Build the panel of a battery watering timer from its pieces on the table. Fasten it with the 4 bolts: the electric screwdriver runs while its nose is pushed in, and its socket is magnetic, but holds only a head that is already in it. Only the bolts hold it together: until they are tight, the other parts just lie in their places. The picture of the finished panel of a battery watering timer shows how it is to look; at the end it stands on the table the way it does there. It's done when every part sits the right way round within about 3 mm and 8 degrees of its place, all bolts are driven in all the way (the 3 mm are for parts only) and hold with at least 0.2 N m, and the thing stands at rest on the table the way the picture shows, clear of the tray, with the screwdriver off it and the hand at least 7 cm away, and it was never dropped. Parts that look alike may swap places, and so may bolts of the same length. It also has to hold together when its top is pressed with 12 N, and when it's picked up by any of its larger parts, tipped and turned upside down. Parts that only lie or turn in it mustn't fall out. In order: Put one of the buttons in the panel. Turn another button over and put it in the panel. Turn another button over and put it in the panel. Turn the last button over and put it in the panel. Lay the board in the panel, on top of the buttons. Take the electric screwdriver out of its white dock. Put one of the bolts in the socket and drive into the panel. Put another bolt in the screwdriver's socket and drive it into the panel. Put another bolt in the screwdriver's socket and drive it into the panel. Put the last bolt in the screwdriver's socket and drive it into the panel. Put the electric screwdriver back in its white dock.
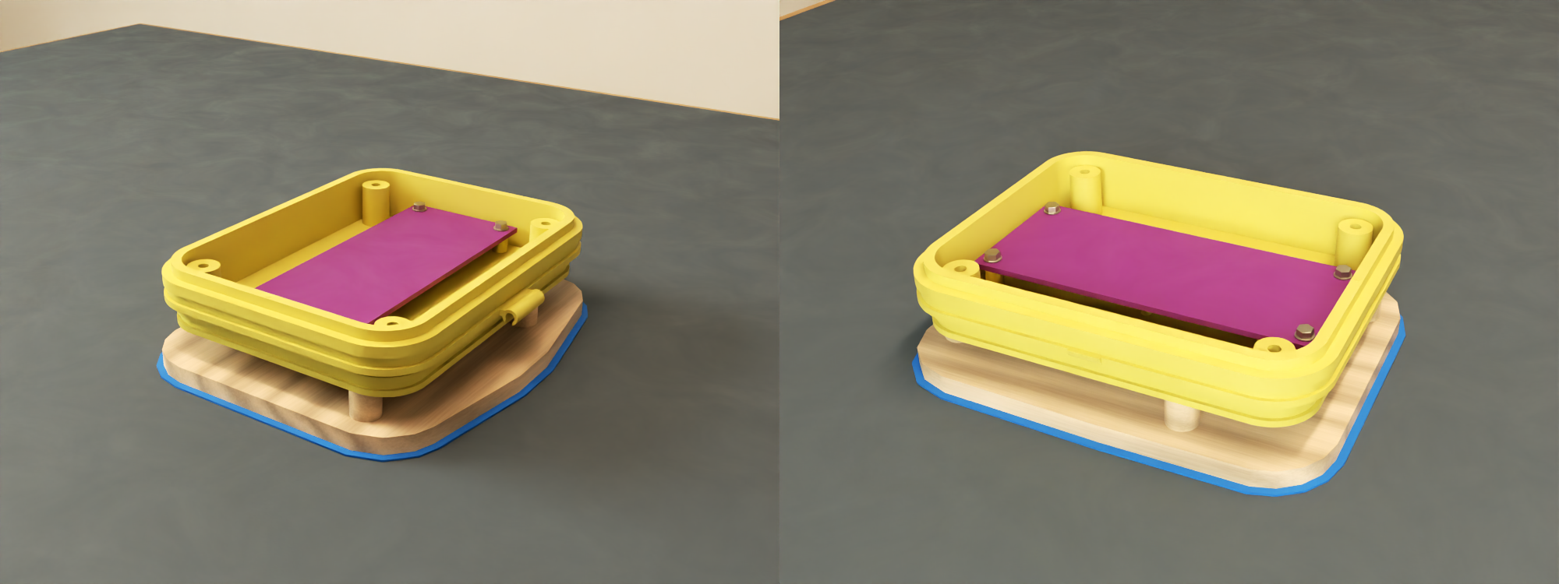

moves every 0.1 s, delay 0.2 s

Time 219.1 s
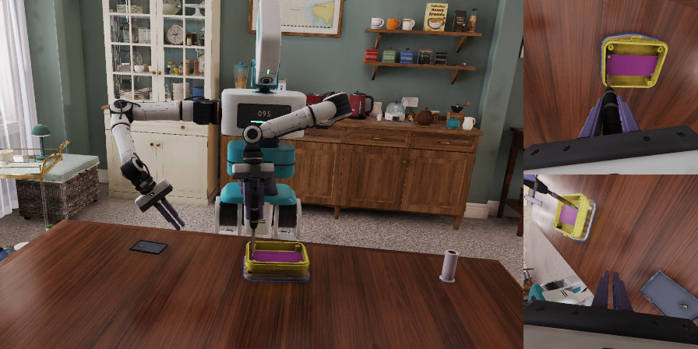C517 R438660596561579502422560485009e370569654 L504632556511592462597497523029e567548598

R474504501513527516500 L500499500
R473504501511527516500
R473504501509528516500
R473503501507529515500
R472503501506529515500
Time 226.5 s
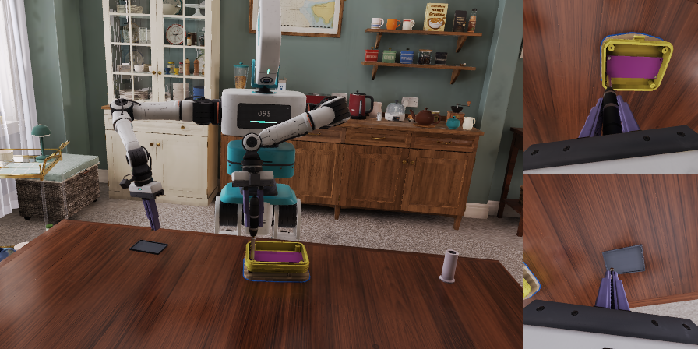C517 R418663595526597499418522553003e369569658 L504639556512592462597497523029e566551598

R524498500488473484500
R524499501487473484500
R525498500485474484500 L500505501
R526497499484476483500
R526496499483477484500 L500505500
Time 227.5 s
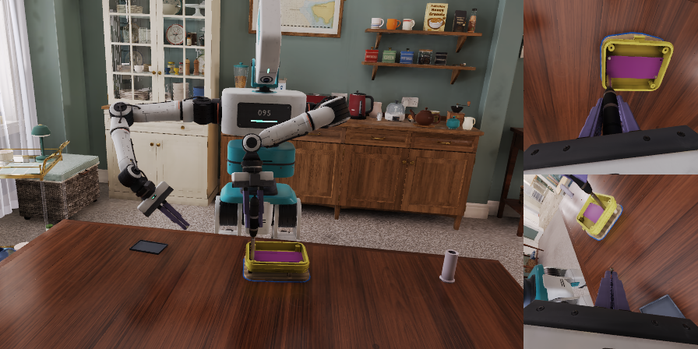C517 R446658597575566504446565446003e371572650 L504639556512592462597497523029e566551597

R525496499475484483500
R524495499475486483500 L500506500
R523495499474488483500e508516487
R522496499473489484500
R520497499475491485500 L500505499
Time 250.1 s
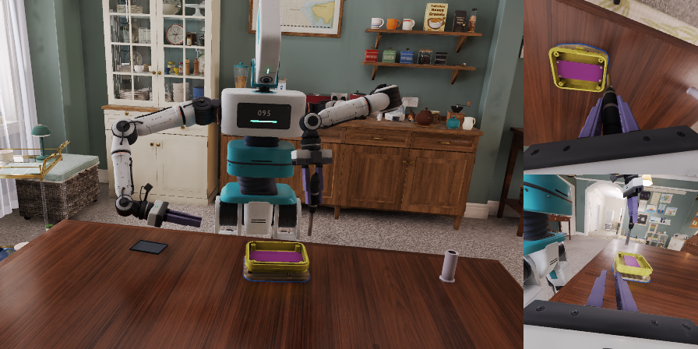C517 R455654597598521506506501400020e377586641 L556622570514593466593499536029e616541619

L551496496502482501500
L552497497502482500500
L552498497501482500500e514505520
L551497497501482499500
L551496496501482499500
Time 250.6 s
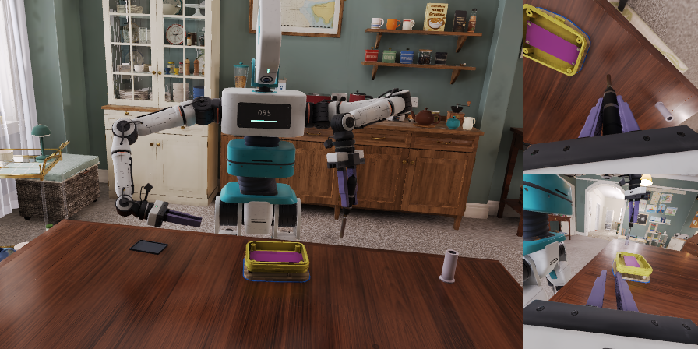C517 R455654597598521506506501400020e377585641 L586622568521595477576499565029e629546632

L552497496501482499500
L552498496501482499500
L551496496501482498500
L550494495500483498500e502499504
L551493495499483498500
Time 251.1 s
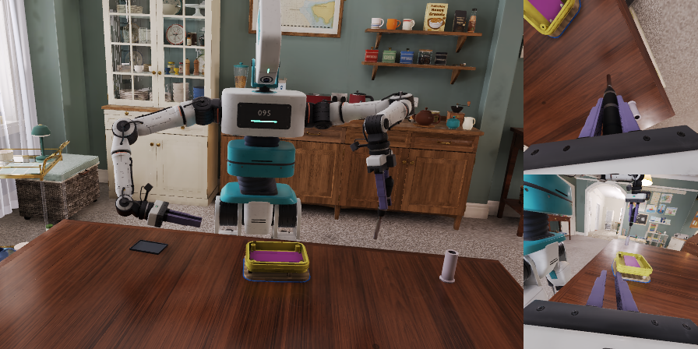C517 R455654597598521506506501400020e377585641 L615621566528595488549497587029e635549640

L552494496500482497500
L552496497500482497500
L550496496499483496500
L549495497499483496500
L548495497499483496500
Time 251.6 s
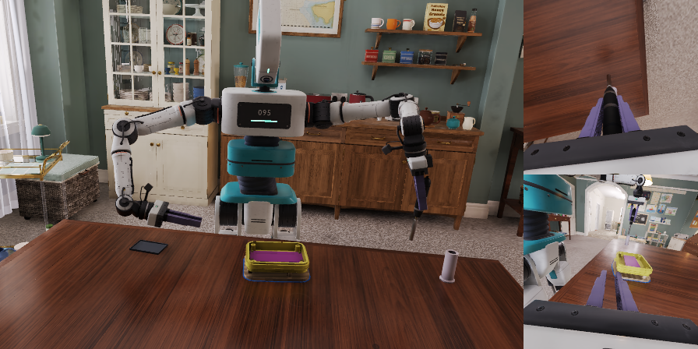C517 R455654597598521506506501400020e377585641 L644618565533594499517495598029e635550640

L544497495499485496500
L536501495499487496500e490500484
L522506496499493497500
L509509497499498498500
L503506499
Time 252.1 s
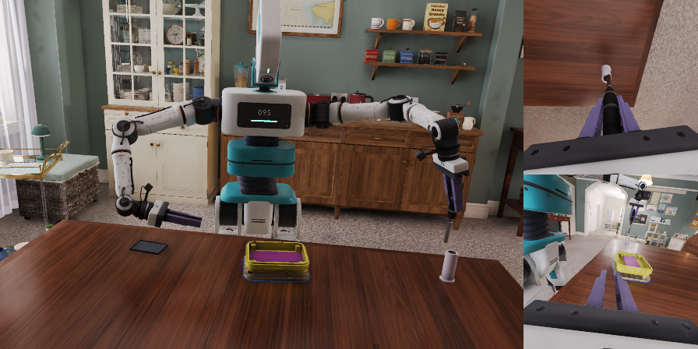C517 R455654597598521506506501400020e377585641 L669617564537592509486496599029e631551633

hold
L499499500
hold
hold
hold
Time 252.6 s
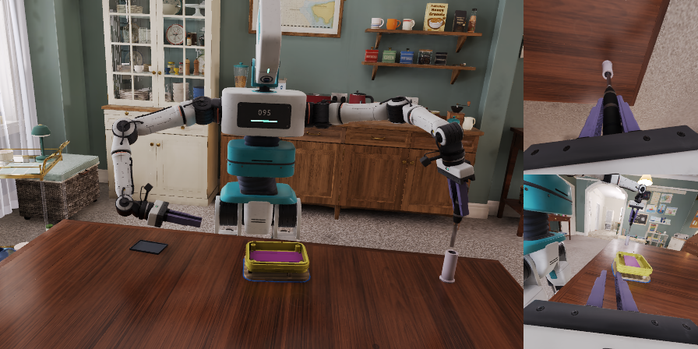C517 R455654597598521506506501400020e377585641 L671620563539592509484497599029e631552632

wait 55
L500501500
L501507499
L502513498
L501519498
L499522499
L499525500
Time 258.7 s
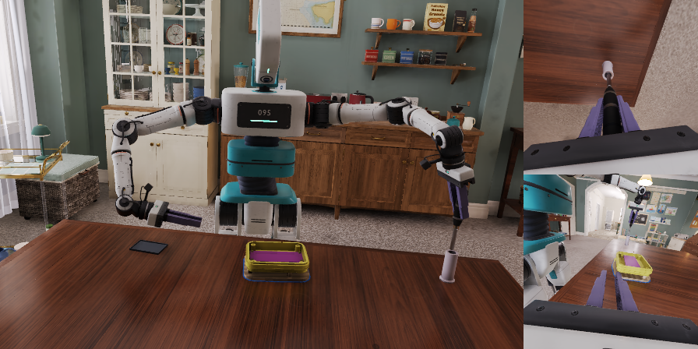C517 R455654597598521506506501400020e377585641 L672624563538592509484497599029e630553631

L500526501
L500526500
L500524499
L501519500
L501514500
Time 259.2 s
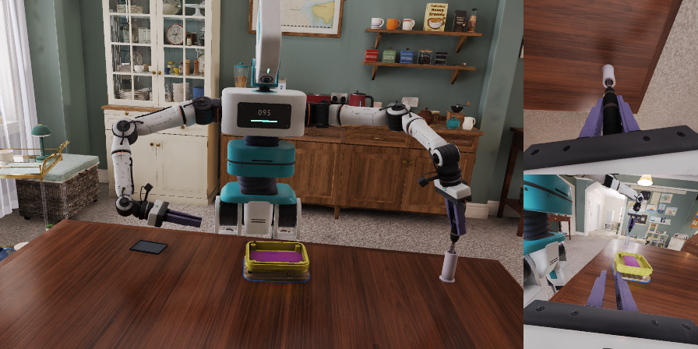C517 R455654597598521506506501400020e377585641 L672638563539592509484497599029e630559629

L500511500
L500510500
L500509500
L500507500500500500528
L500504501
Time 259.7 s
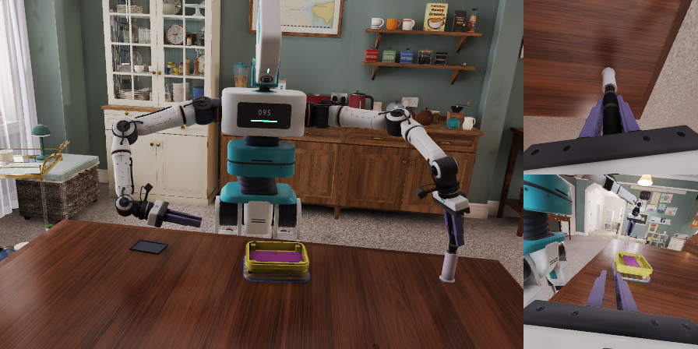C517 R455654597598521506506501400020e377585641 L672647562539592509484497599029e629563628

hold
hold
hold
hold
hold
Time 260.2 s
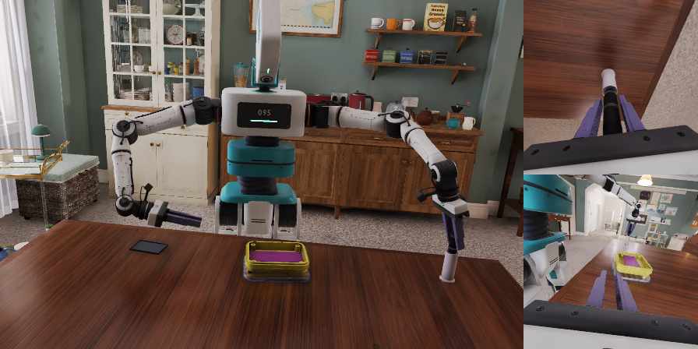C517 R455654597598521506506501400020e377585641 L672649562539592509484497599050e629564627

hold
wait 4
L498496500
L496490500
L492481500
L490471499
